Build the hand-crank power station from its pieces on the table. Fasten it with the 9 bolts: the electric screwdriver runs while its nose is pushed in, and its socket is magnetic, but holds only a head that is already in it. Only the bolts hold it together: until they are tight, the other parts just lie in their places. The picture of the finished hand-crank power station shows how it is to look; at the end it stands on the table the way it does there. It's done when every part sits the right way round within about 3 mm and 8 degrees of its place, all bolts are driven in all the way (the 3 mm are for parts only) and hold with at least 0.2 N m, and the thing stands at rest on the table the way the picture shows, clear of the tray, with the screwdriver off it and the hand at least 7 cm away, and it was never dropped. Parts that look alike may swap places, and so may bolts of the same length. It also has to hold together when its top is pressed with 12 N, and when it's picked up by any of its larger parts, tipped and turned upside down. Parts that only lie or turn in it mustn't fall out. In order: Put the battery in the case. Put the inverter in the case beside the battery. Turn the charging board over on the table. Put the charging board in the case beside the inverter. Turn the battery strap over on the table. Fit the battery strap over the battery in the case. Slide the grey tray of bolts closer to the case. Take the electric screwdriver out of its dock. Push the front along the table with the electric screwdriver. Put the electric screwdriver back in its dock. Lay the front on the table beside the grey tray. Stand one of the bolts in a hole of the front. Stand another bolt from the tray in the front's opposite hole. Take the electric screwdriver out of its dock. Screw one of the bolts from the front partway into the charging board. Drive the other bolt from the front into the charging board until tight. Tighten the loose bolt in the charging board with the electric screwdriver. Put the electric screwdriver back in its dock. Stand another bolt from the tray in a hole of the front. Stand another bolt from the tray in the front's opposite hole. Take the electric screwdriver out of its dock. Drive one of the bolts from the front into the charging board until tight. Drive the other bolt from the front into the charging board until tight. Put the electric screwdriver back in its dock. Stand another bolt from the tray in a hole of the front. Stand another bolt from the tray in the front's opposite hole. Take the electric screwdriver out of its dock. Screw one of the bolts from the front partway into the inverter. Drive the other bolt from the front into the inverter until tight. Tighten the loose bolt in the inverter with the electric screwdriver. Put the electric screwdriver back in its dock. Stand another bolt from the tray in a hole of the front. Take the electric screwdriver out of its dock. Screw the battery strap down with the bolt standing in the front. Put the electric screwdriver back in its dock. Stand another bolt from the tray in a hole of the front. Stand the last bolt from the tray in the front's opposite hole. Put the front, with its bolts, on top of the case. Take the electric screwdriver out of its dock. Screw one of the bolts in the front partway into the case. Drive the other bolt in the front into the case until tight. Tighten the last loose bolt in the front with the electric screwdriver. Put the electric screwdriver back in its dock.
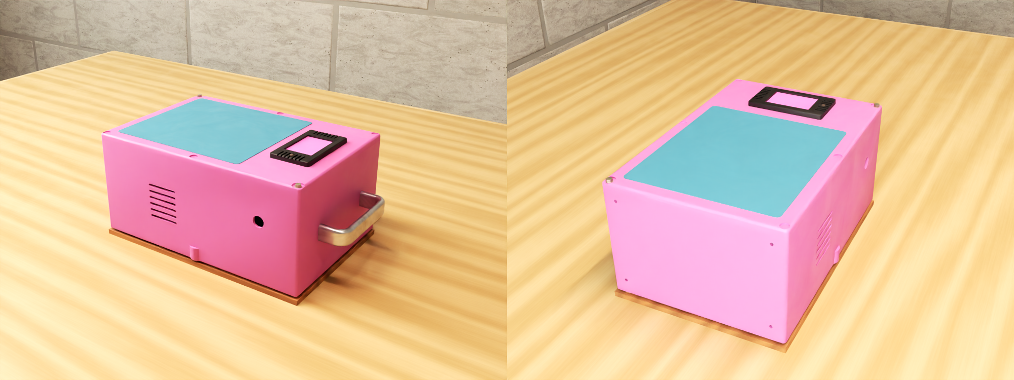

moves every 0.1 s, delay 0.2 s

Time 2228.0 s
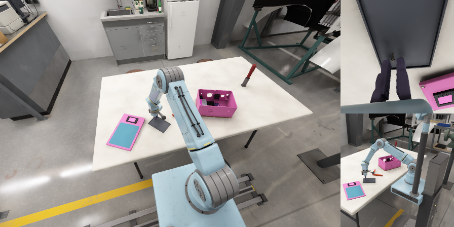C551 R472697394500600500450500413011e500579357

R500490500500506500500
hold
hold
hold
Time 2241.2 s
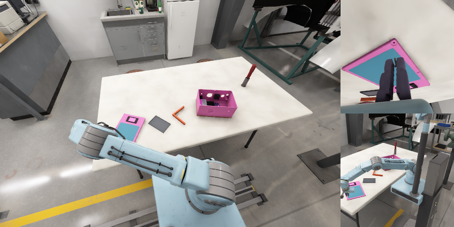C551 R391692345512597519419499559006e440598295

hold
hold
hold
hold
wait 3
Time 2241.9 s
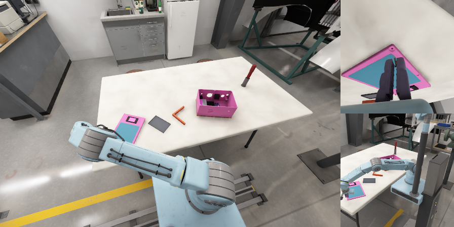C551 R390693345511598519420498559006e440598295

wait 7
R500501500
R500503499
R500504499501501501500
R500505498
R501505499501501501500
R501506499
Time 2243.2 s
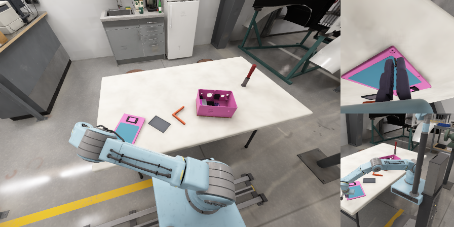C551 R390694345511597520420497560006e439599295

R501505499501500501500
R501505499
R500504499
R500504499
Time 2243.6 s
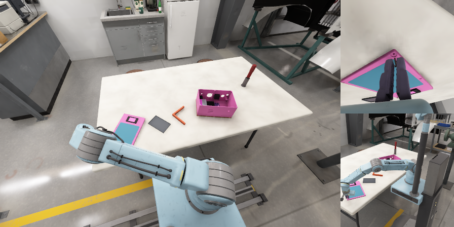C551 R391696344510597521420495560006e439599294

R500503499
R500502500
R500502500
R500502500502500499500
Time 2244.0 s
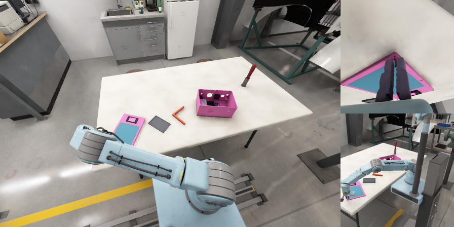C551 R391698344510597521420495560006e439600294

R500501500504500498500
R500500499506500496500
R500499499508500494500
R500500499510500492500
